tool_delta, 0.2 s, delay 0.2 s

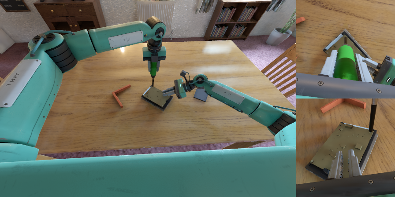R 101 547 433, -86 50 3, 3 0 100, 11. L 29 420 505, 1 100 0, 100 -1 5, 35. Base. Head -3 54. Camera 594, 0 81 58, 100 0 0

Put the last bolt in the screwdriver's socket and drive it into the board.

R495500503 L500500507500500500465
